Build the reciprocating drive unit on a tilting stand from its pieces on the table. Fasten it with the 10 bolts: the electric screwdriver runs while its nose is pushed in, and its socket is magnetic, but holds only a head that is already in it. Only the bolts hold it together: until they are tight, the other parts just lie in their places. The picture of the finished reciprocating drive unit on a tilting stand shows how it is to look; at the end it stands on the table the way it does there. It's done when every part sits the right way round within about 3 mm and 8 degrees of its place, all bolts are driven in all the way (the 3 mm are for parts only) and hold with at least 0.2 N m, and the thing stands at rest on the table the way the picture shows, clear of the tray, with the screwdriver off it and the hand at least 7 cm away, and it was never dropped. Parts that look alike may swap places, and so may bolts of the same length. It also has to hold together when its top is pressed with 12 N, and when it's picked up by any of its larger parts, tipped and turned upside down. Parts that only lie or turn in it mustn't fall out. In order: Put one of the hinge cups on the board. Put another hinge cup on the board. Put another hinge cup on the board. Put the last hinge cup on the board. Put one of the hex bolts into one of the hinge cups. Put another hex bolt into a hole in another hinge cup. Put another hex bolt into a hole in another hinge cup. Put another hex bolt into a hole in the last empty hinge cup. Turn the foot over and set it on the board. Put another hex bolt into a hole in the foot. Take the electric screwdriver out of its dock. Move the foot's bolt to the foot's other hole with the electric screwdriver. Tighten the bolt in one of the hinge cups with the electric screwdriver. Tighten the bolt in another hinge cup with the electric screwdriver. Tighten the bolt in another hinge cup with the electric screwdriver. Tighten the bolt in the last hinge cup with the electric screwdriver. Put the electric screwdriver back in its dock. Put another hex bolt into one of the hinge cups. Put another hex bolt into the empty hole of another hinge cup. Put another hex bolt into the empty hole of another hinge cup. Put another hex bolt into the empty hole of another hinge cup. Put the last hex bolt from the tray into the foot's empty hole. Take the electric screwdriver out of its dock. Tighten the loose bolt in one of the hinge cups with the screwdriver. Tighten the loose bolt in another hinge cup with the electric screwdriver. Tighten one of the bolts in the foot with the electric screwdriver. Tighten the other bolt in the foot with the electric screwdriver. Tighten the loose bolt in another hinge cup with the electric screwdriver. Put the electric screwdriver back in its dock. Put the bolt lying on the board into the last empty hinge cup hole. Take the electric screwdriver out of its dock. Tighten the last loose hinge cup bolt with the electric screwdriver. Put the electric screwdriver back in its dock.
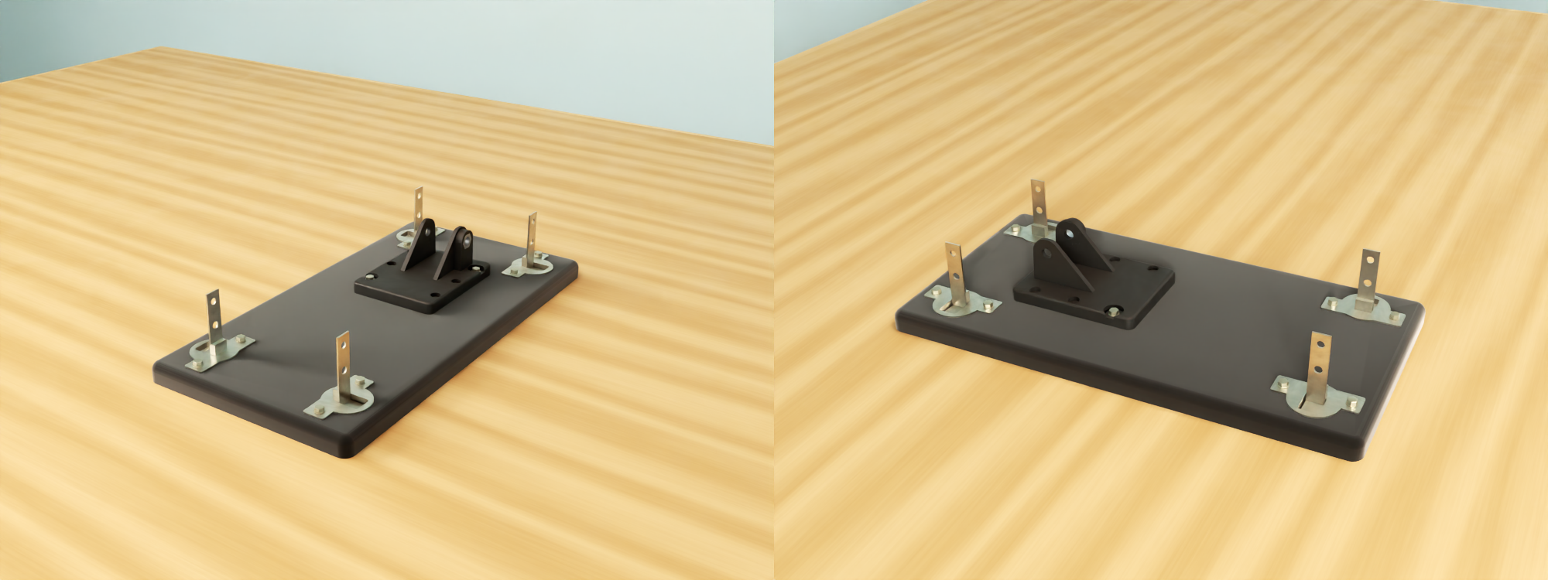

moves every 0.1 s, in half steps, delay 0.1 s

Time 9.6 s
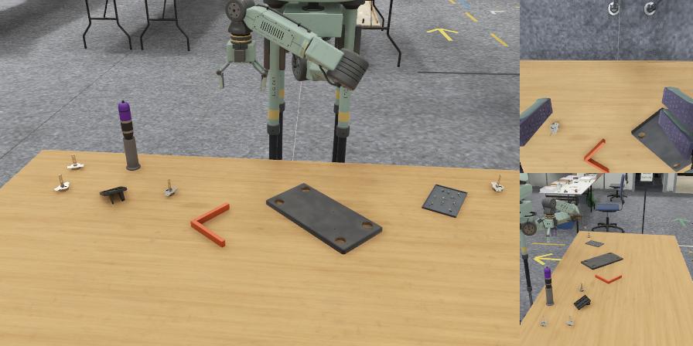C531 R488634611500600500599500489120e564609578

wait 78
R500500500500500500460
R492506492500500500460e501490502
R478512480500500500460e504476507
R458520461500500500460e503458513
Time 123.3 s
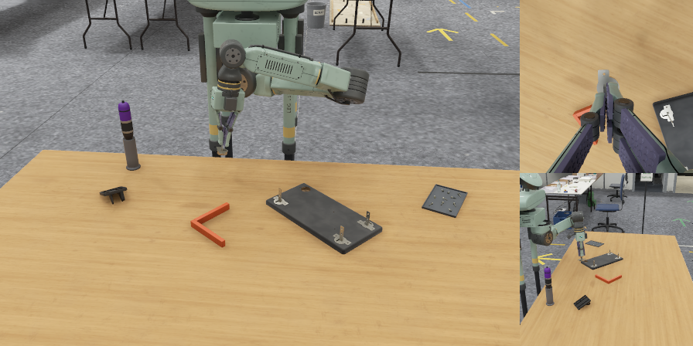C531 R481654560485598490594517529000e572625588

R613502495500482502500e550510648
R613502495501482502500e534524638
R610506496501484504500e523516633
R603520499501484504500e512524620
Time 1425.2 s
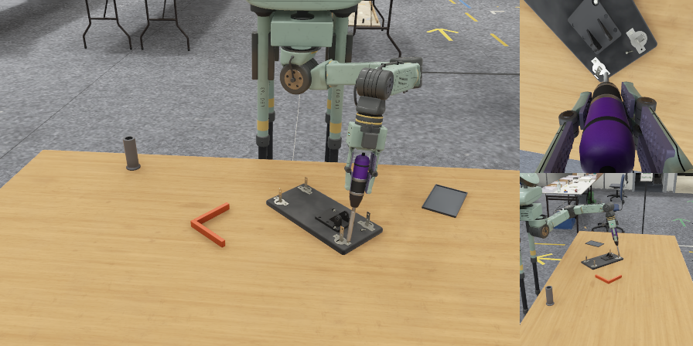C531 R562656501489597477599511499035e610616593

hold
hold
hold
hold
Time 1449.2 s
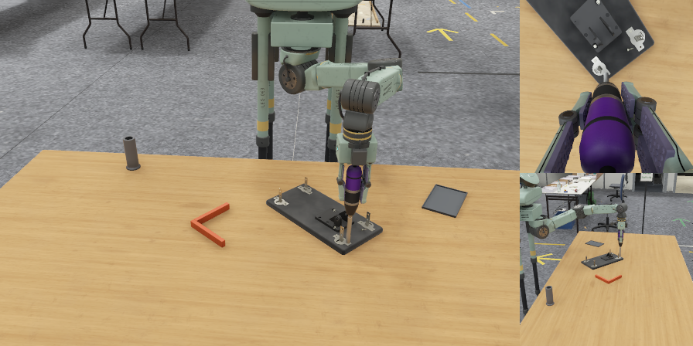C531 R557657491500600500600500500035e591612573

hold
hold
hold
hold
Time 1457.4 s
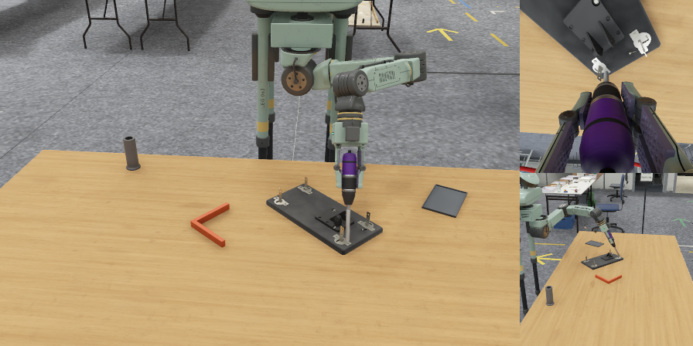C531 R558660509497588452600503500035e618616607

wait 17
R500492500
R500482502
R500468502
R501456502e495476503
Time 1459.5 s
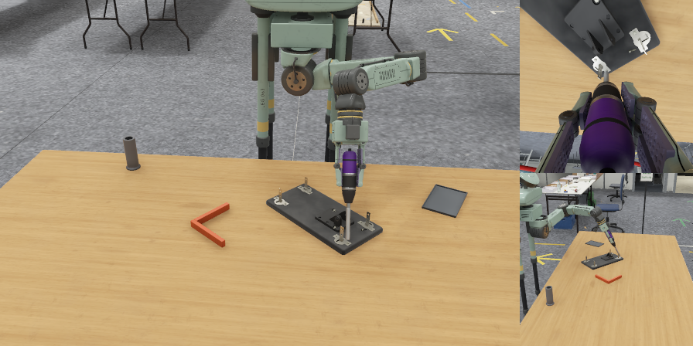C531 R558657509498588452600503500035e617615607

R493446504
R481444512502500500500
R454458526506500499500e483464484
R430474542511500499500
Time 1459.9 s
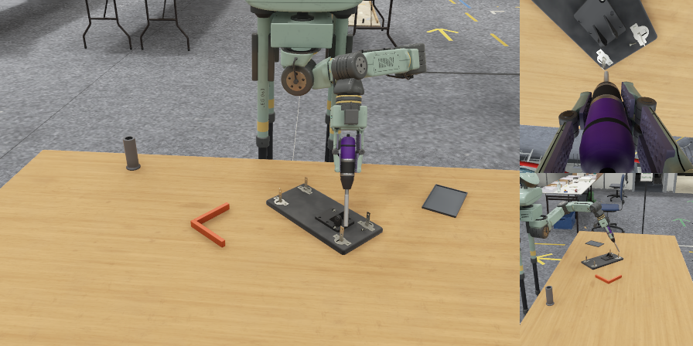C531 R552646513498589455600503500035e615609606

R409484552513500499500e471458466
R402490554515500499500
R402486554515500499500e462488443
R406484555515500499500
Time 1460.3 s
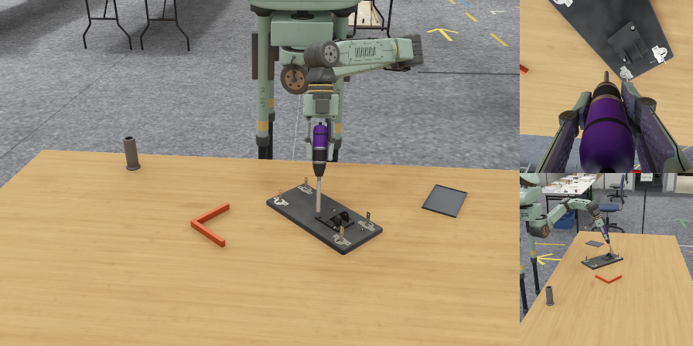C531 R533644524499593464600502500035e609603598

R404482555515500499500
R405482553515500499500
R402484554515502499500e443496432
R400488554516502502500
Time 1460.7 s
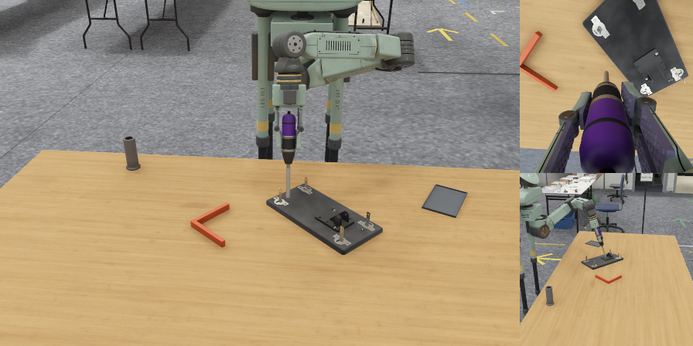C531 R513641536499596473600501500035e598599586

R400490554516500500500
R403490552515500499500
R403488552513500499500
R403488550514500501500
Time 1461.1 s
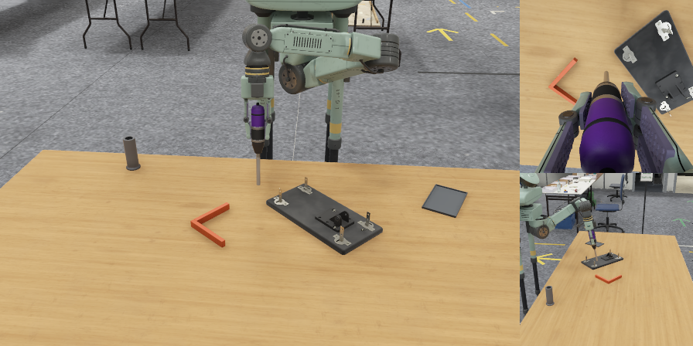C531 R493639547500599483600500500035e582596574

R401486552514500501500e410500447
R398486553515500499500
R402488554515500499500
R406486555512500501500
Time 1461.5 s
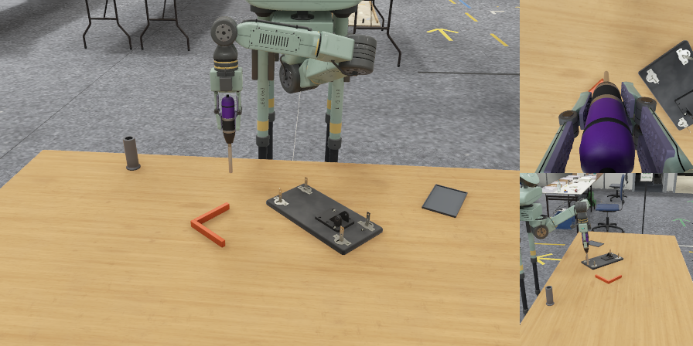C531 R473637558501600494600499500035e563594565

R403484552512500501500
R399480549510500500500
R400482547e395508482
R408482549502500500500
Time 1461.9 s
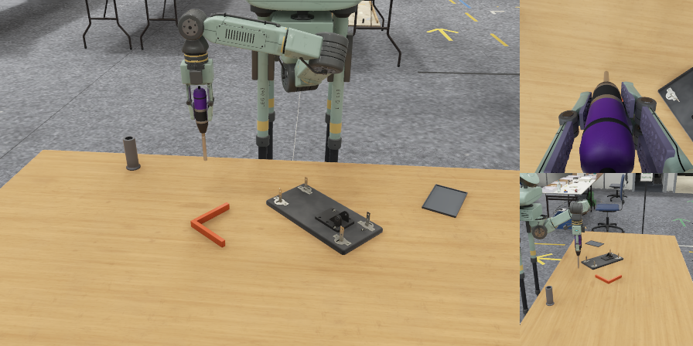C531 R453634568501600500600499500035e542593562

R407486553
R407488553
R405488553
R401486552
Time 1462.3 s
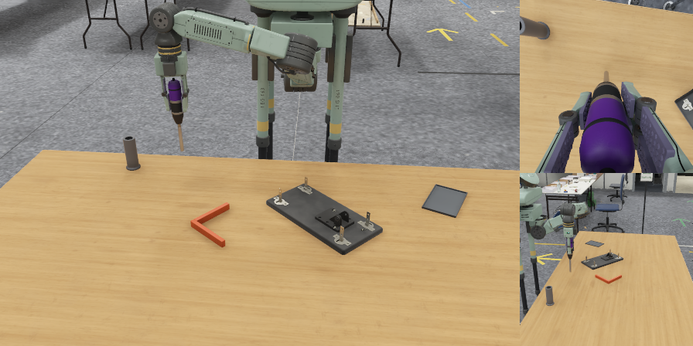C531 R433631579502600501600498500035e521592563

R401482552
R405480551e407488537
R403480552
R405486553
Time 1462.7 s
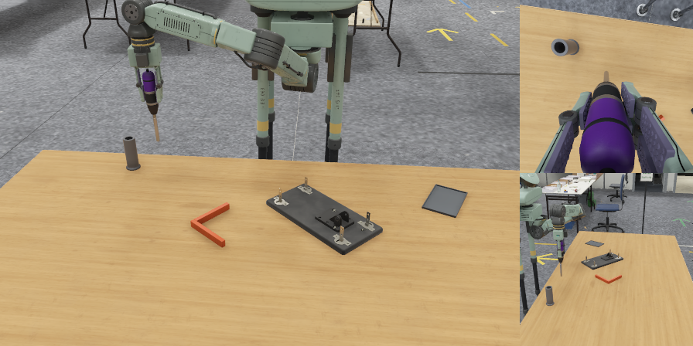C531 R416628589502600501600498500035e500590571

R405488553e408502558
R407488551
R424492543
R445500530
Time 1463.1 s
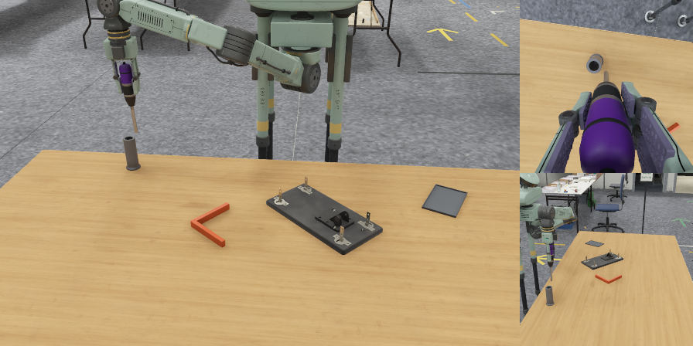C531 R396627601502600501600498500035e481592584

R475508510
R492508500
hold
hold
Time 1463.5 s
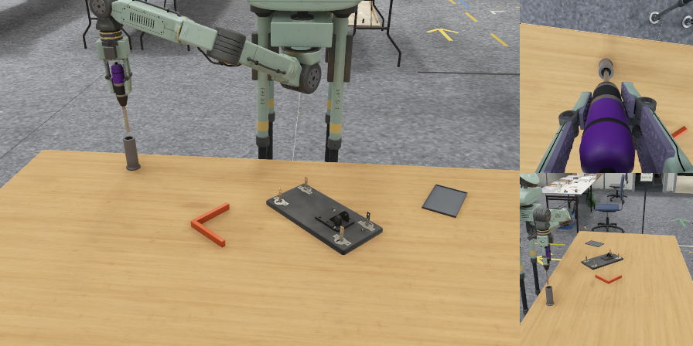C531 R394628601501600500600499500035e479593586

hold
R500498500
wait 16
R502502500
R502506500500500502500e507496496
R500516498
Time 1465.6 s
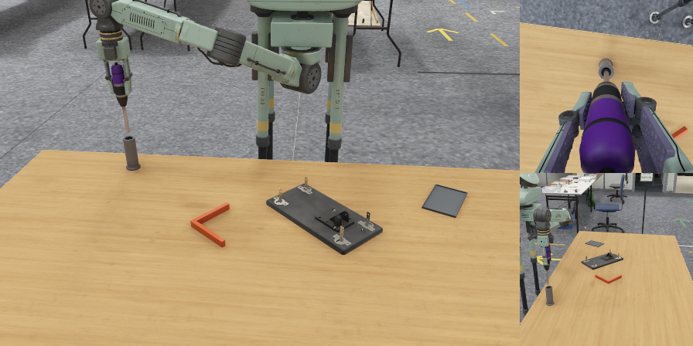C531 R394629601501600500600499500035e479593585

R500524498498502501500
R500538498
R501546502
R501558502e504520483
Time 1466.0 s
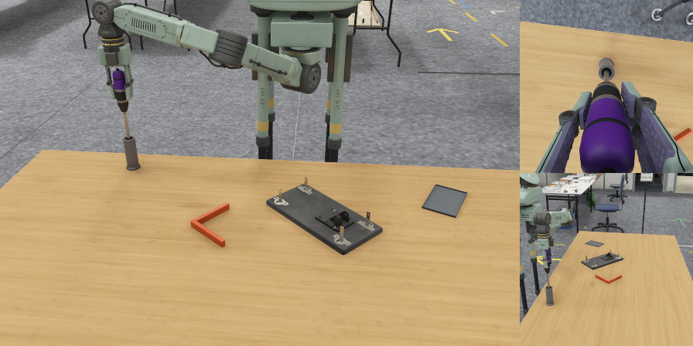C531 R394637601500600499600500499035e480596582

R502566500
R502566500
R501562502
R501546504e500516492
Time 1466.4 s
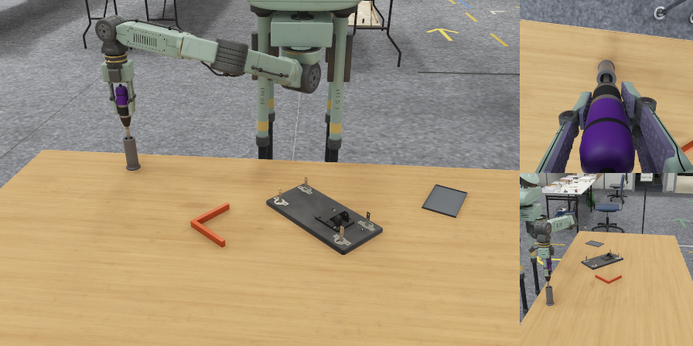C531 R395650602500600499600500499035e481601578

R502532500
R500514498
hold
R500500500
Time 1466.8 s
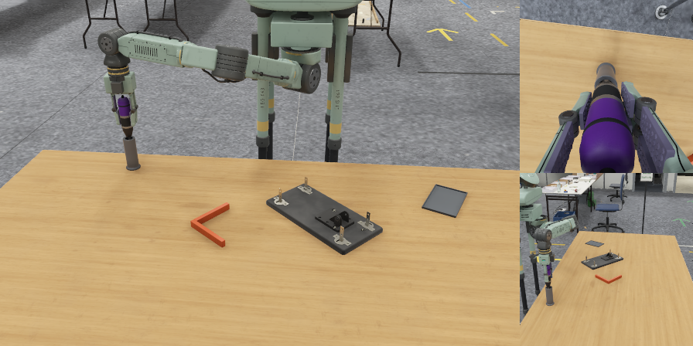C531 R395655601500600499600500499035e481603577

hold
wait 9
R499498498
R499498496
hold
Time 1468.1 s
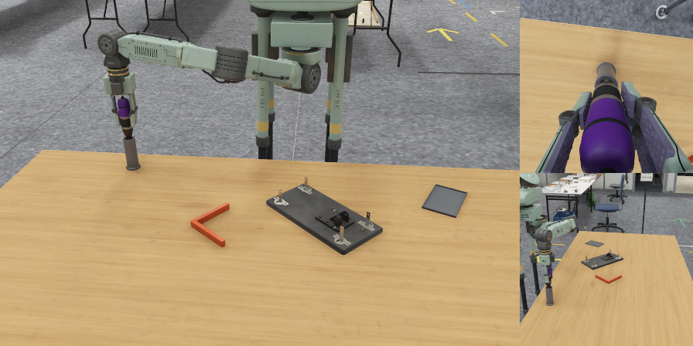C531 R395655601500600499600500499035e481603577

R499500498
R498502500
R500504500
R500504500
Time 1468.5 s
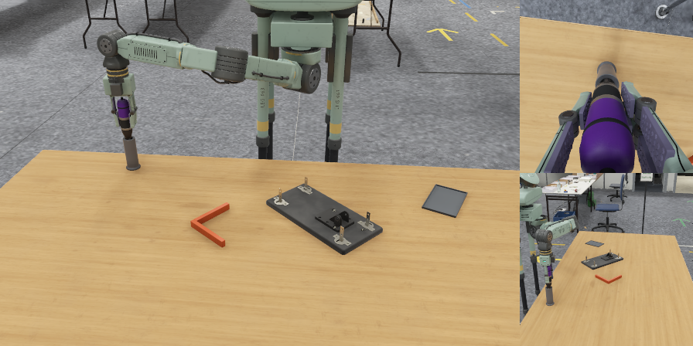C531 R394656601500600499600500499035e481604577

R500504500
R500504500
R502504500
R502506500
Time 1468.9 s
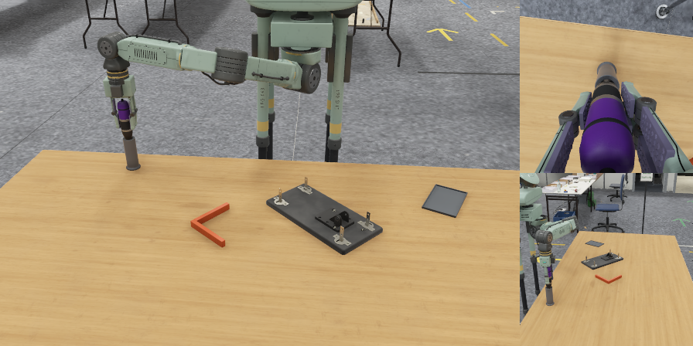C531 R394658601500600499600500499035e481604577

R500506500
R500506500
R500498500
R500496498
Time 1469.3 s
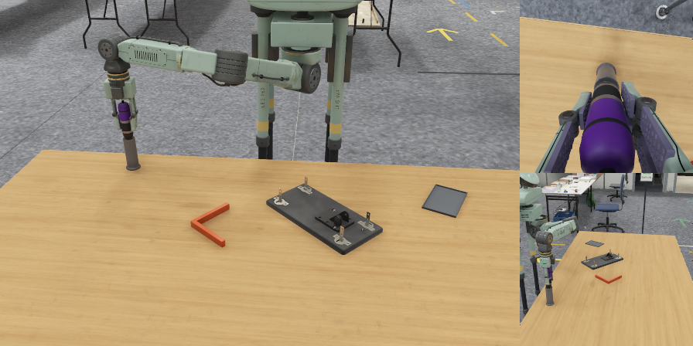C531 R395659601500600499600500499035e481605577

hold
hold
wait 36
R500498498
R499502498498498500520
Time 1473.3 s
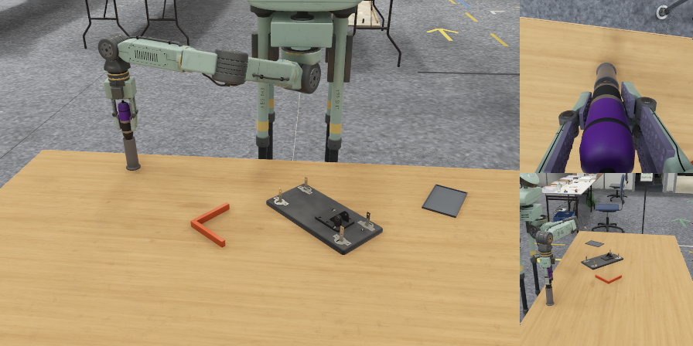C531 R395659601500600500600500499035e481605577

hold
hold
hold
hold
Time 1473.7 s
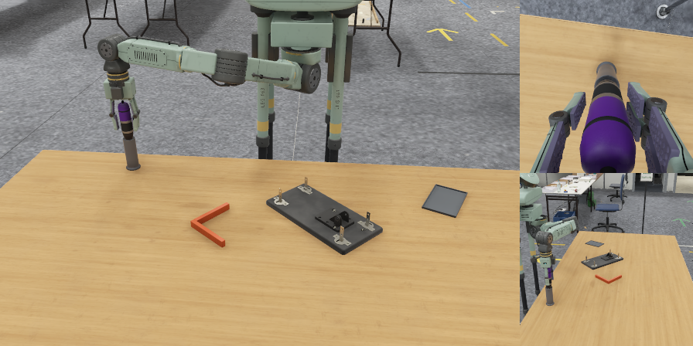C531 R394659601501600499600499500056e481605577

hold
hold
R502494500
R501484502
R501468502
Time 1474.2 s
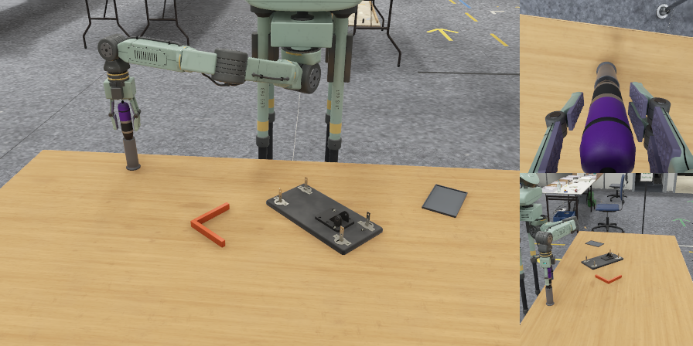C531 R395658601501600499600499500056e481605577

R502450500
R502432500
R499420504e497464522
R499412506
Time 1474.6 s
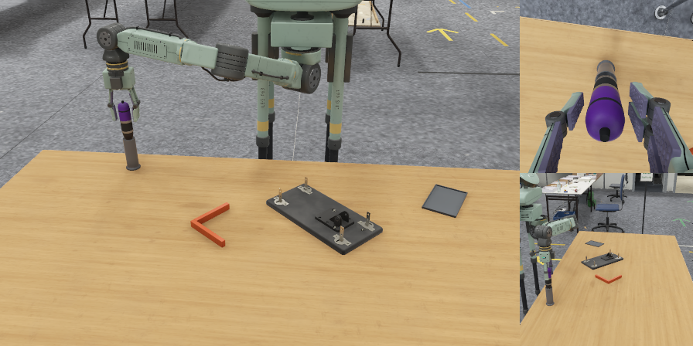C531 R395645601500600499600500500056e481599580

R499406504
R499408504e489462534
R498412501
R498432501
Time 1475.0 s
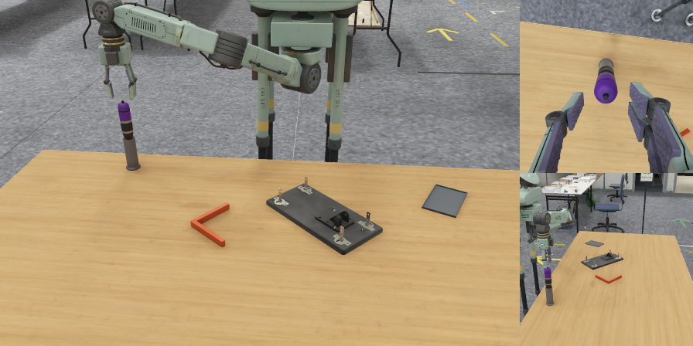C531 R394625602500600499600500500056e479592587

R498458500
R500480498
hold
R500500500
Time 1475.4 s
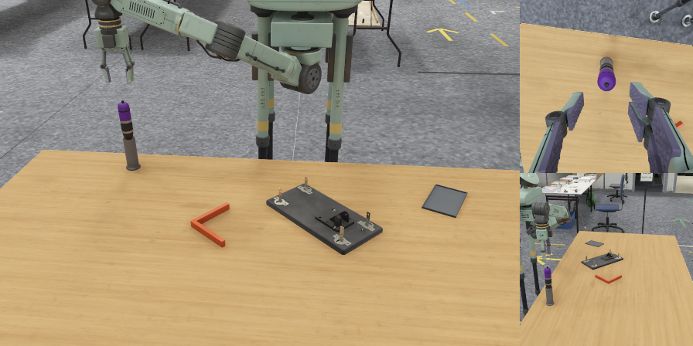C531 R394620602500600499600500500056e478590589

hold
hold
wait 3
B500502500
B499507500
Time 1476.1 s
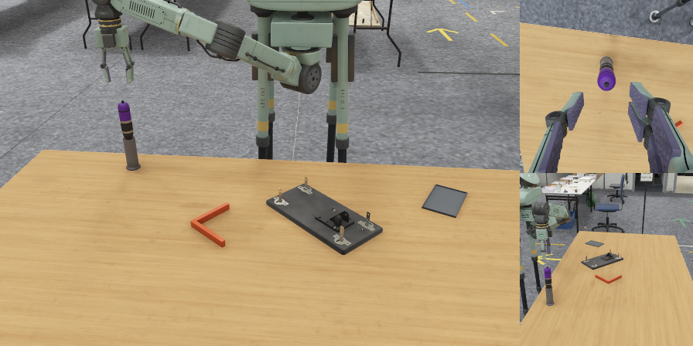C531 R394620602501600499600499500056e478590589

B498515500
B497523500
B497531500
B496536500
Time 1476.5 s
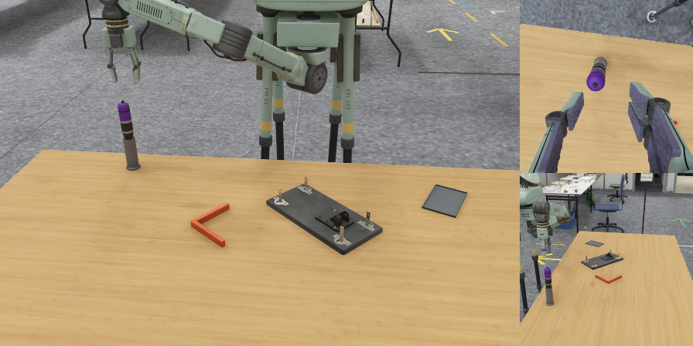C531 R405620602501600499600499500056e486590589

B496539500
B495540500
B495539500
B496535500
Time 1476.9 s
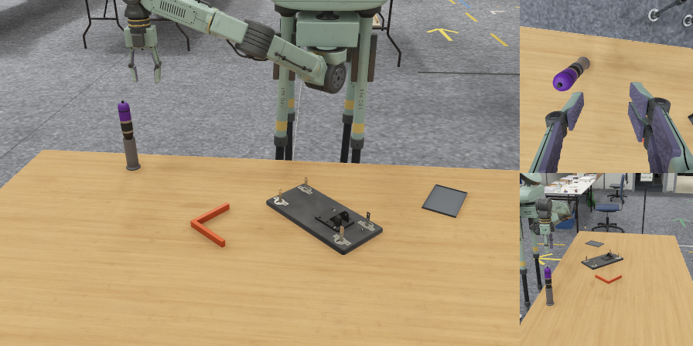C531 R421620602500600499600500500056e502590590

B497531500
B497524500
B498517500
hold
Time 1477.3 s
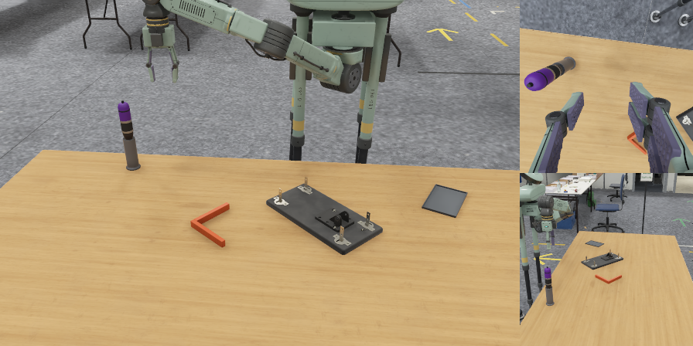C531 R430620602500600499600500500056e513590590

hold
hold
hold
hold
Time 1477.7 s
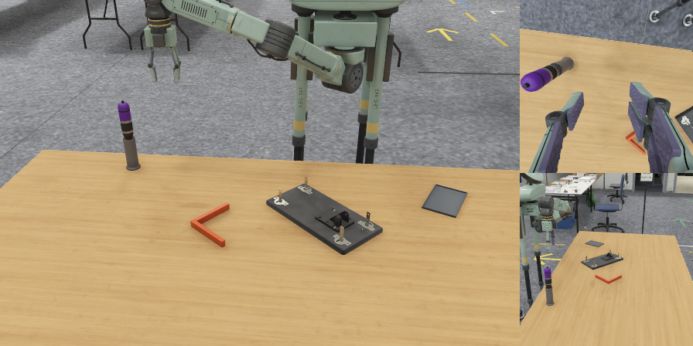C531 R430620602501600499600499500056e513590590

hold
hold
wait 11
R502500499500500500460
R515504489500504500460
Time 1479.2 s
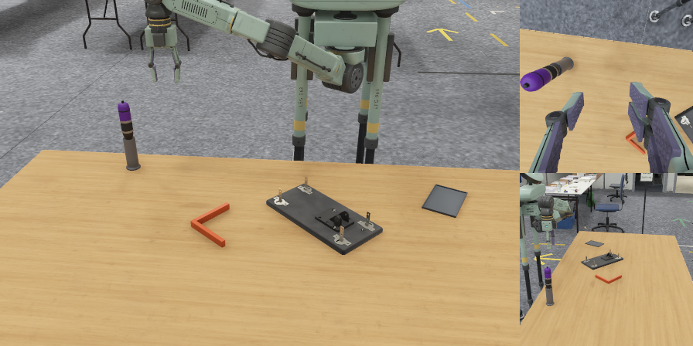C531 R430620602501600499600499500055e514590590

R532510477500508500460
R554518458500514500463
R572524443500520500500
R586530435502522499500e591508430
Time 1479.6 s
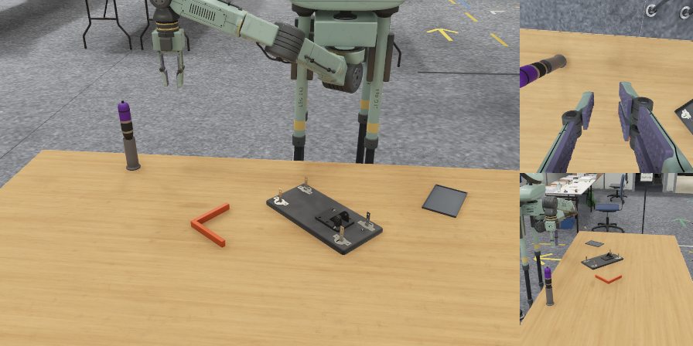C531 R440623595500600498600500491021e524591579

R592530434502524499500
R590530438500524498500
R589530441500524498500
R587530441500522498500e589522458
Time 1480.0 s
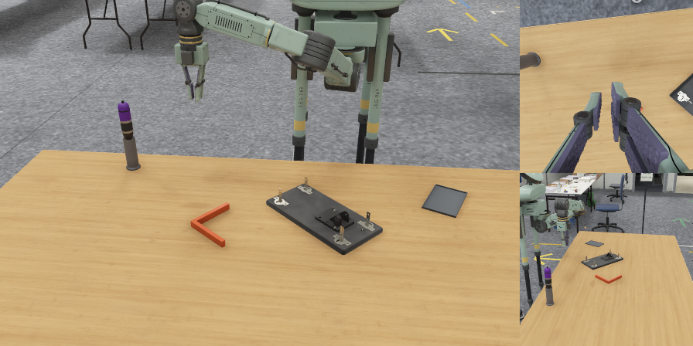C531 R461630580500600499596500472012e543594567

R584530442500522498500
R586530443500524498500
R591534440502524499500e592532471
R591532440502522499500
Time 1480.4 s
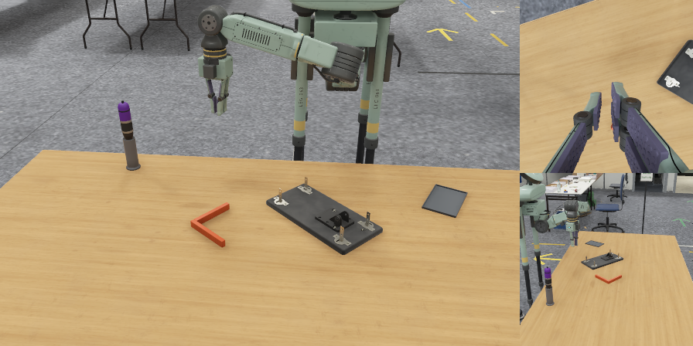C531 R478637568500600500590500457012e562600559

R589530440500522498500
R590530438500524498500e589530491
R588528437500524498500e593504506
R590530436500522498500
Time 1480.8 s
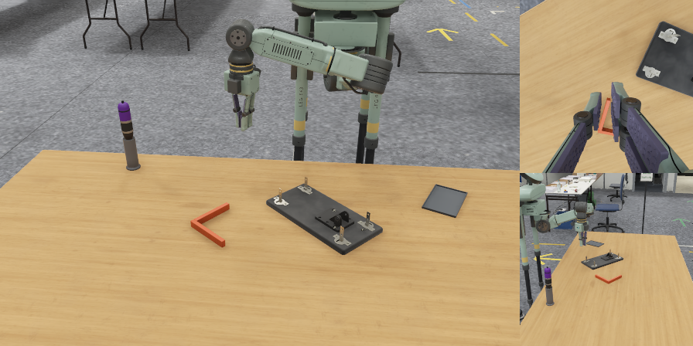C531 R496643555500600500582500442012e581605557

R589528440500522498500e586518509
R587530439500522500500e583512516
R588532435500524500500e581500524
R588530435500524500500
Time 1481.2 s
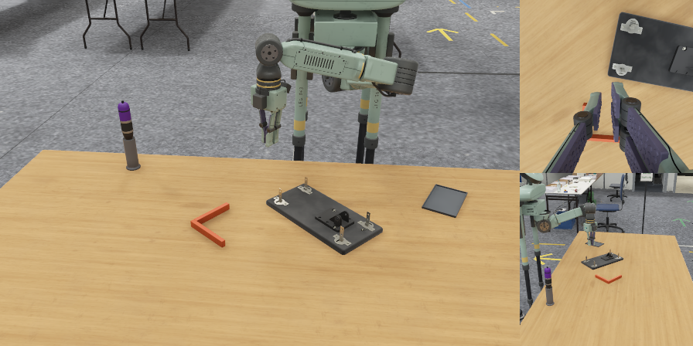C531 R514649542500600500571500430012e599608560

R586528435500524500500
R586532437500522498500e559526519
R588534437499522498500e557498528
R590532436499524498500e554496530
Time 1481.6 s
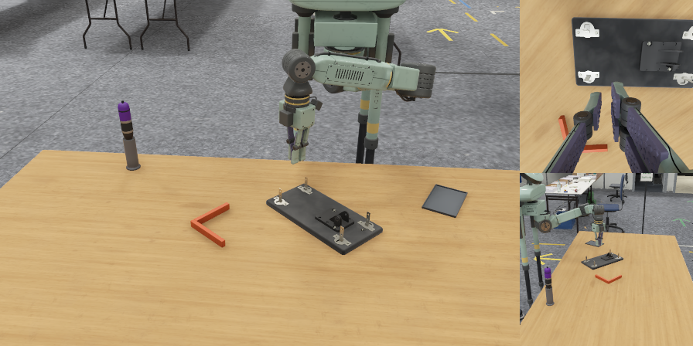C531 R532656529500600500559500419012e611612565

R592530434498524500500
R588532435500522500500
R583532438500522500500e534526514
R583530438500524500500
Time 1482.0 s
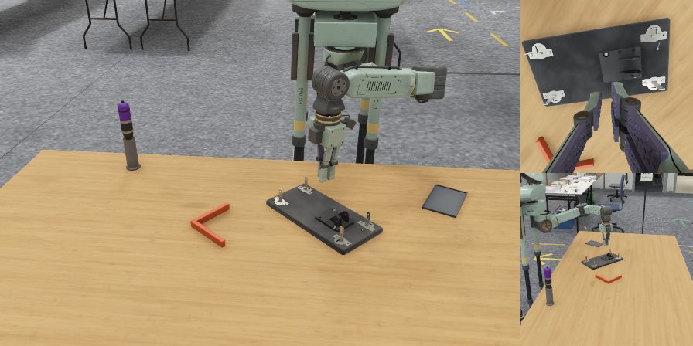C531 R547661517500600501547501412012e620616568

R585530439498524500500
R580532443498520500500e520522509
R567534453499518498500
R545538470499512498500
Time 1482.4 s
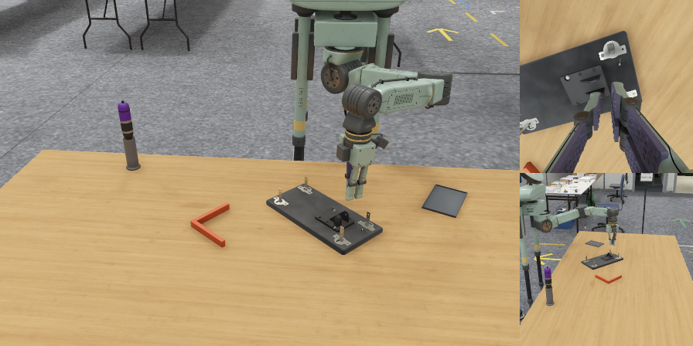C531 R565669504500600500532500405012e625621570

R522540487500506500500
R507532496
R500522498
hold
